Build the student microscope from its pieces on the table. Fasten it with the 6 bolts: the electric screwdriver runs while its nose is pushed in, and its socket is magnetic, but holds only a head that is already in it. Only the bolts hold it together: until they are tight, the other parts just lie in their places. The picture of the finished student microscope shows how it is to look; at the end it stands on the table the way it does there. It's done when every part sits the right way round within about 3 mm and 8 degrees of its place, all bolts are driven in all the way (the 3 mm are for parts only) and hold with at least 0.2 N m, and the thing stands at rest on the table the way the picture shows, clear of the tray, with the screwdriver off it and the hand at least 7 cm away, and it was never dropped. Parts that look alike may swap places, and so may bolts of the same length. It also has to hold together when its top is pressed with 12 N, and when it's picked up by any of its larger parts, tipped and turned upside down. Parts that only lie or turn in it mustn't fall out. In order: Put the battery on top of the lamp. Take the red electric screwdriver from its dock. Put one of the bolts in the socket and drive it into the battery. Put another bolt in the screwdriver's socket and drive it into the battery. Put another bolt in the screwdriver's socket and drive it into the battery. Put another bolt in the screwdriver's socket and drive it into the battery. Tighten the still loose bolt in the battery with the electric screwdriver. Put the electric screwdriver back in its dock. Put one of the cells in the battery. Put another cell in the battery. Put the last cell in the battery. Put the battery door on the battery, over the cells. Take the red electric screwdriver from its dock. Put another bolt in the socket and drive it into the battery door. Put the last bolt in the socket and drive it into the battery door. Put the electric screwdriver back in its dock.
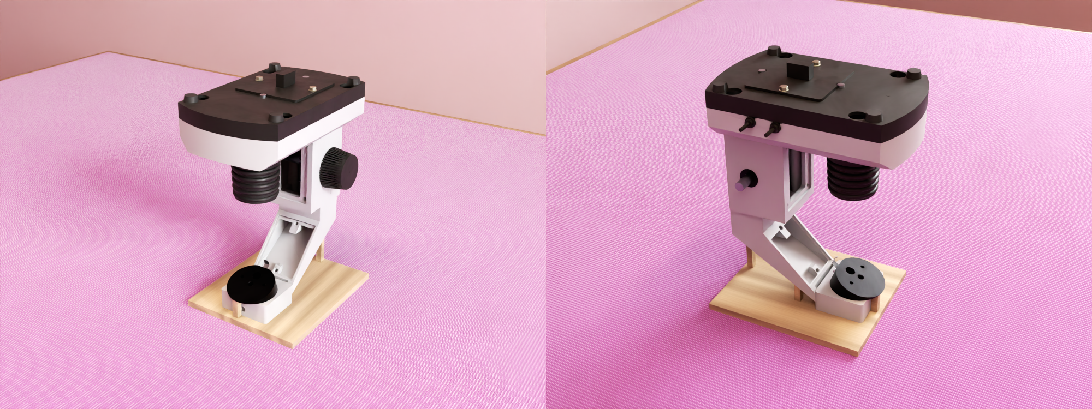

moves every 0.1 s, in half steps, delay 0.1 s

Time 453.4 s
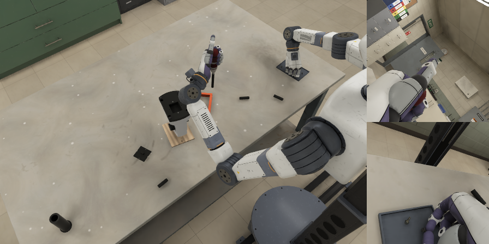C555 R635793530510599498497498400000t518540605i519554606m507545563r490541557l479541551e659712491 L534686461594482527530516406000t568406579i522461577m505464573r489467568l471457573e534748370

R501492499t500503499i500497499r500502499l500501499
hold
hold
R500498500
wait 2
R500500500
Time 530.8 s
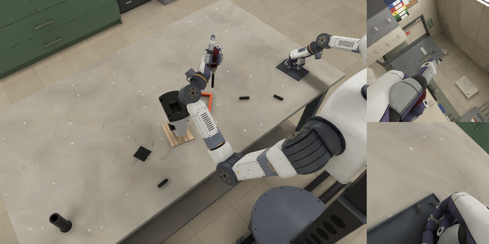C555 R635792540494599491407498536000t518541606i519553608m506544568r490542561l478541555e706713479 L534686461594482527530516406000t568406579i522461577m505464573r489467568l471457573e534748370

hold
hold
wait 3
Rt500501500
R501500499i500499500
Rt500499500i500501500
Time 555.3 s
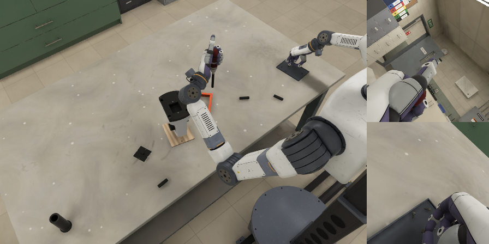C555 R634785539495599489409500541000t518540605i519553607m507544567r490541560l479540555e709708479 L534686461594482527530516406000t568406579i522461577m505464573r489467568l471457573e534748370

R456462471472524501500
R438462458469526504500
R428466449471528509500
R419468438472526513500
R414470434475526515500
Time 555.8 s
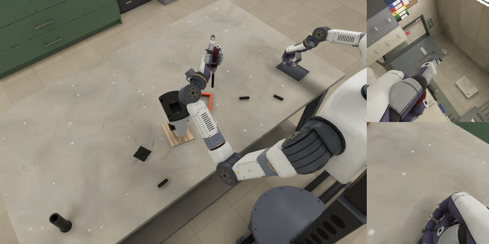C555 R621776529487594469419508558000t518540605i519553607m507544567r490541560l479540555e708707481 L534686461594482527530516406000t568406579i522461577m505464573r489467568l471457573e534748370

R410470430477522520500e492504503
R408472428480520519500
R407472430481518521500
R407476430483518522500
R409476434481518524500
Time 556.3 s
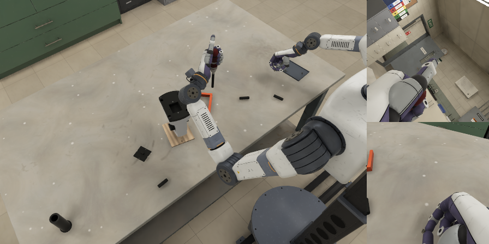C555 R598769512466584457429507570000t518540605i519553607m507544567r490541560l479540555e704710482 L534686461594482527530516406000t568406579i522461577m505464573r489467568l471457573e534748370

R407476435483516525500
R409476437486516525500
R410480438486514525500
R416482441486512525500
R421482445486512525500
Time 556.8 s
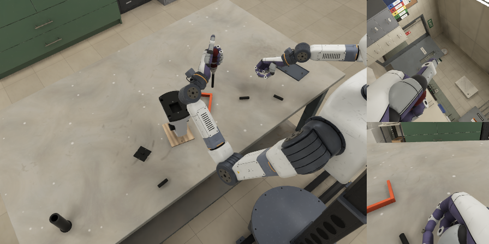C555 R575763497445569453437503578000t518540605i519553607m507544567r490541560l479540555e696720480 L534686461595482527530516406000t568406579i522461577m505464573r489467568l471457573e534748370

R426482447487510526500
R428482446487510526500t501501500
R428480446487510526500
R426480444487510526500
R426480444487508529500
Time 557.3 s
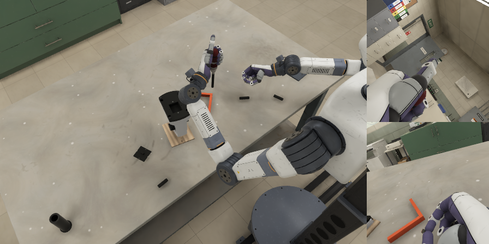C555 R557758484428550452444499583000t518540606i519553607m507544567r490541560l479540555e685736471 L534686461595482527530516406000t568406579i522461577m505464573r489467568l471457573e534748370

R426480444486508533500
R428480446485508535500
R426482447483508536500
R429484450482506538500
R435486452481506539500
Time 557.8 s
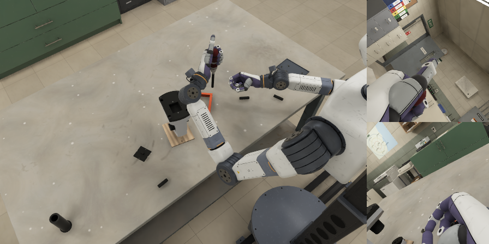C555 R538752471415523452449495586000t518540606i519553607m507544567r490541560l479540555e670751456 L534686461595482527530516406000t568406579i522461577m505464573r489467568l471457573e534748370

R440488456482504538500
R444488460484504539500
R449488467484502539500
R457490470482502538500t500502499e443502489
R463490475482500538500
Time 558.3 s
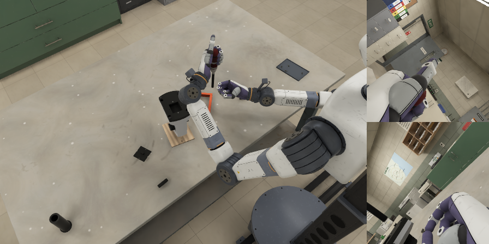C555 R524748462412488453454492588000t518540606i519553607m507544567r490541560l479540555e656753451 L534686461595482527530516406000t568406579i522461577m505464573r489467568l471457573e534748370

R468490476483500536500
R471486482487500529500
R477486484491500519500
R487490491
hold
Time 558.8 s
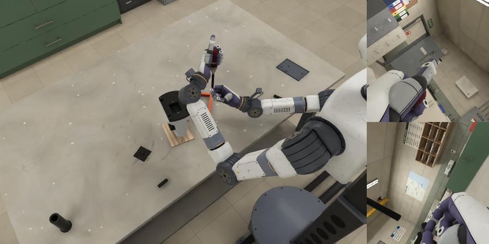C555 R517744458418462456456491589000t518540606i519553607m507544567r490541560l479540555e645752449 L534686461594482527530516406000t568406579i522461577m505464573r489467568l471457573e534748370

hold
hold
hold
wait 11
Rt499502499
hold
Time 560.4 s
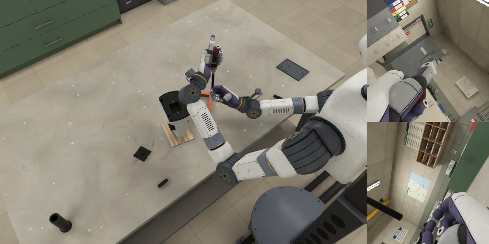C555 R517744457418462456456491589000t518540606i519553607m507544567r490541560l479540555e645752449 L534686461594482527530516406000t568406579i522461577m505464573r489467568l471457573e534748370

hold
hold
hold
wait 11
Rt501502499
hold
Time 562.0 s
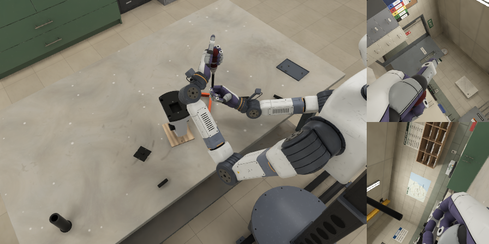C555 R517744457418462456456491589000t517540606i519553607m507544567r490541560l479540555e645752449 L534686461594482527530516406000t568406579i522461577m505464573r489467568l471457573e534748370

hold
hold
hold
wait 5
Ri500499500
hold
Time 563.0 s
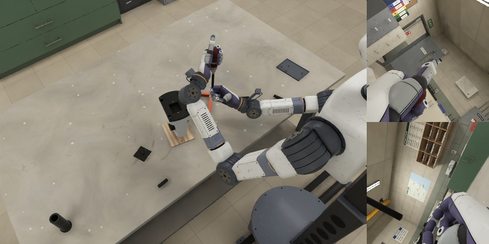C555 R517744457418462456456491589000t518540606i519553607m507544567r490541560l479540555e645752449 L534686461594482527530516406000t568406579i522461577m505464573r489467568l471457573e534748370

hold
hold
hold
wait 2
Rt500502499
hold
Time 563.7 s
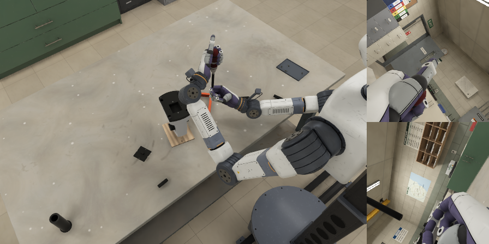C555 R517744457418462456456491589000t518540606i519553608m507544567r490541560l479540555e645752449 L534686461594482527530516406000t568406579i522461577m505464573r489467568l471457573e534748370

hold
hold
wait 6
Ri500498499
hold
hold
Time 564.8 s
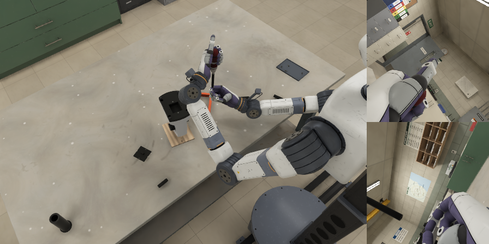C555 R517744457418462456456491589000t518540606i519553608m507544567r490541560l479540555e645752449 L534686461594482527530516406000t568406579i522461577m505464573r489467568l471457573e534748370

hold
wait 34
R500496500497494503500
R500490500495486509500
R502482504492476515500
R502478504490470518500
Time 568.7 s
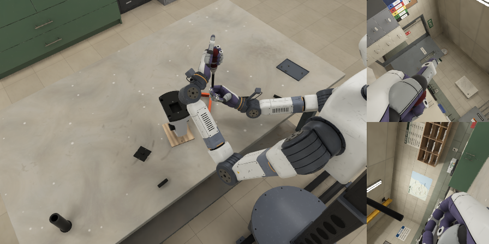C555 R517743457422459452452491587000t518540606i519553608m507544568r490541560l479540555e644750453 L534686461594482527530516406000t568406579i522461577m505464573r489467568l471457573e534748370

R502474504488466519500
R501474501490468518500 Lr500498495
R501474501492476515500
R500476500
R499484499499496504500
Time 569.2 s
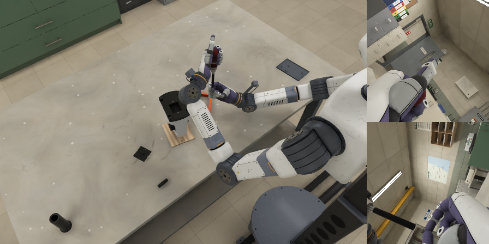C555 R518736458442445440434490574000t518540606i519553607m507544568r490541560l479540555e638742462 L534686461594482527530516406000t568406579i522461577m505464573r489468568l471457573e534748370

hold
R500498500
R500498500
hold
hold
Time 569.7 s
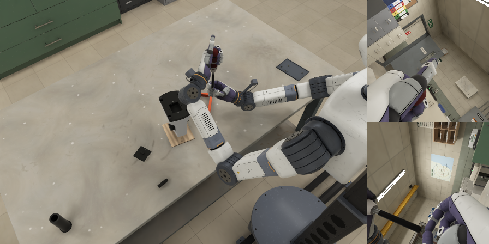C555 R518734457443444440433489574000t518540606i519553607m507544567r490541560l479540555e638742462 L534686461594482527530516406000t568406579i522461577m505464573r489468568l471457573e534748370

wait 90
R501498499501502499500
R501498499501504496500
R503498500501508493500
R501498501501510493500
R500498500501510493500
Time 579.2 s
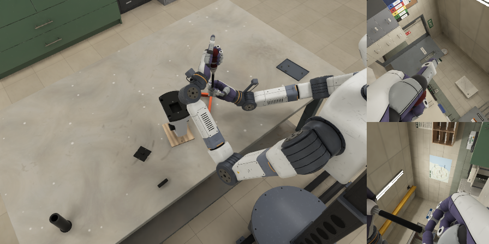C555 R518734457439446442436490576000t518540606i519553607m507544567r490541560l479540555e640743461 L534686461594482527530516406000t568406579i522461577m505464573r489468568l471457573e534748370

R500496500503510494500
R501496499503510494500
R503496500501510493500
R501496499500508494500
R499498499
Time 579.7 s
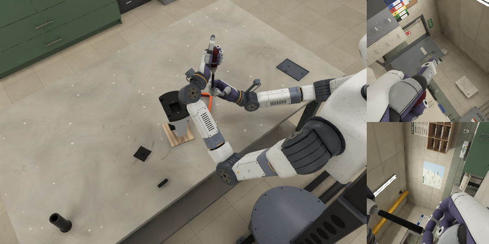C555 R518734458431451446442493581000t518540606i519553607m507544567r490541560l479540555e644746458 L534686461594482527530516406000t568406579i522461577m505464573r489467568l471457573e534748370

R496498499501502499500
R496498499
R499498499501500496500
R499498499503500494500
R500498500502500491500
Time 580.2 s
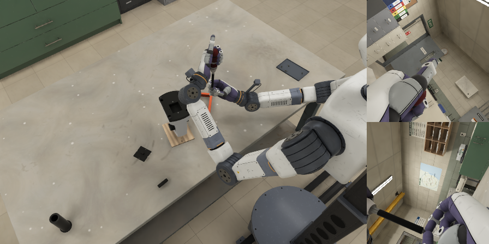C555 R517734457430453447443494582000t518540606i519553607m507544567r490541560l479540555e644747458 L534686461595482527530516406000t568406579i522461577m505464573r489468568l471457573e534748370

R503496500502500491500
R504496501504500490500
R504496501504500490500
R503496500504500490500
R501500501
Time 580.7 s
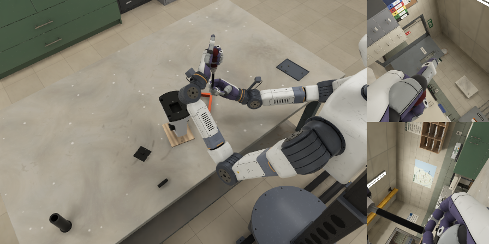C555 R518734458426460446442496582000t517540606i519553607m507544567r490541560l479540555e647747459 L534686461595482527530516406000t568406579i522461577m505464573r489468568l471457573e534748370

R500504500
R500510500
R500518500
R500534500
R500544500
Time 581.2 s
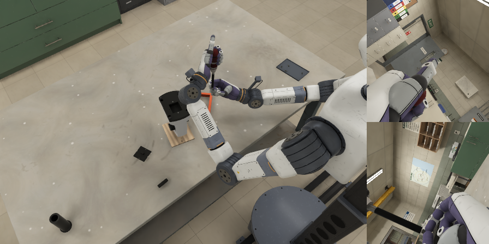C555 R518736458425461446442497582000t517540606i519553607m507544567r490541560l479540555e647747459 L534686461595482527530516406000t568406579i522461577m505464573r489468568l471457573e534748370

R501548499
R501538499
R501522499
hold
hold
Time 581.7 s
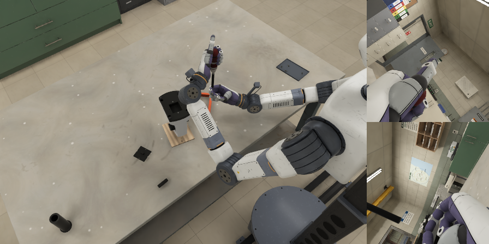C555 R518744458425461446442497582000t517540606i519553607m507544567r490541560l479540555e646747458 L534686461594482527530516406000t568406579i522461577m505464573r489468568l471457573e534748370

hold
Rt501502499
hold
hold
hold
hold
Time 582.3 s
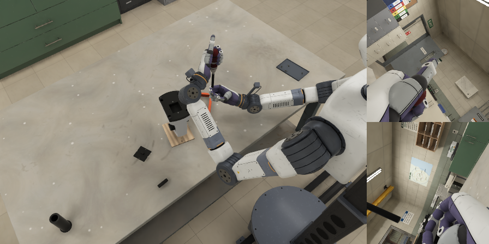C555 R518744458425461446442497582000t518540606i519553607m507544567r490541560l479540555e646747458 L534686461594482527530516406000t568406579i522461577m505464573r489468568l471457573e534748370

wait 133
R500498500
R499488501503496503500
R499474501504490504500
R500464503506486505500
R500462503506484505500
R500468503
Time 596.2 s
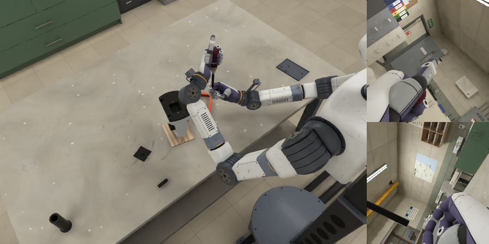C555 R518739458431461439436492577000t518540606i519553607m507544567r490541560l479540555e645743464 L534686461594482527530516406000t568406579i522461577m505464573r489468568l471457573e534748370

R500476500503494503500
hold
R501492499
hold
hold
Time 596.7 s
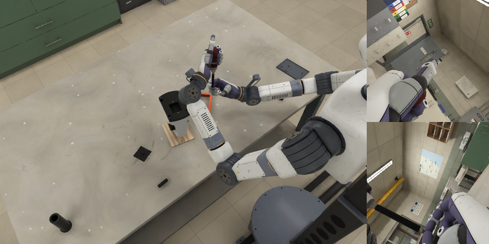C555 R518735457433461437434491575000t518540606i519553607m507544567r490541560l479540555e645741466 L534686461594482527530516406000t568406579i522461577m505464573r489468568l471457573e534748370

hold
hold
hold
hold
hold
R500500500
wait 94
R500498500500500503500
R500496500499500507500
R500494500500500508500
R499494499500500508500
R496494499
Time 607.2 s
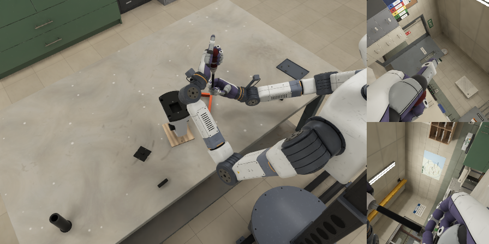C555 R518734458435459437435488575000t518540606i519553607m507544567r490541560l479540555e643741466 L534686461594482527530516406000t568406579i522461577m505464573r489468568l471457573e534748370

R496496499
R496498499
hold
R499498499501500496500
R499498499503500494500
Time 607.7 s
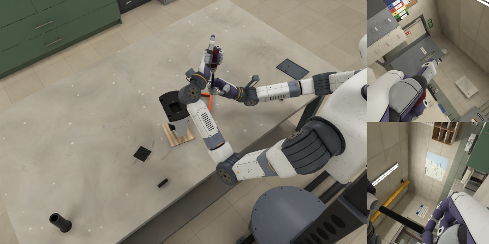C555 R517734457435458437435487575000t518540606i519553607m507544567r490541560l479540555e642741465 L534686461595482527530516406000t568406579i522461577m505464573r489468568l471457573e534748370

R500498500502500491500
R503498500502500491500
R504498501502500489500
R504498501504500490500
R503500500502500491500
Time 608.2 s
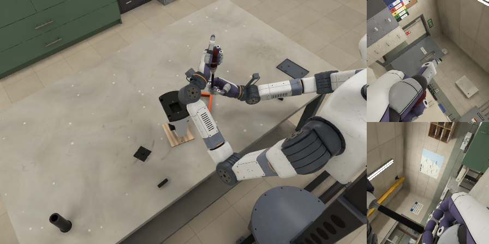C555 R518734457432464436434491575000t518540606i519553607m507544567r490541560l479540555e645740468 L534686461595482527530516406000t568406579i522461577m505464573r489468568l471457573e534748370

R500504500
R500508500
R500516500
R500528500
R500540497
